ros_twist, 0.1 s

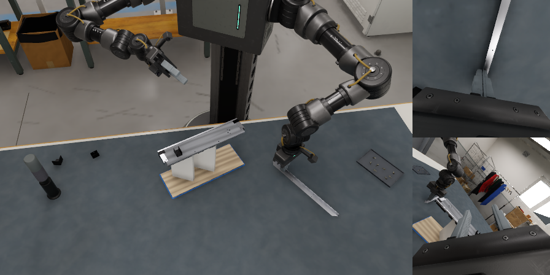R 454 -10 345, 42 91 0, 45 -21 87, 48. L 433 394 14, 0 0 -100, 89 -46 0, 0. Base. Camera 1206 389 1099, -57 -23 -78, -38 92 1

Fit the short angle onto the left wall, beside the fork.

right_twist: {linear: {x: 0.000, y: 0.000, z: 0.000}, angular: {x: 0.00, y: 0.00, z: 0.00}}
right_gripper: {position: 0.045}
left_twist: {linear: {x: 0.000, y: 0.000, z: 0.009}, angular: {x: 0.00, y: 0.00, z: 0.00}}
left_gripper: {position: 0.003}
cmd_vel: {linear: {x: 0.000, y: 0.000}, angular: {z: 0.00}}
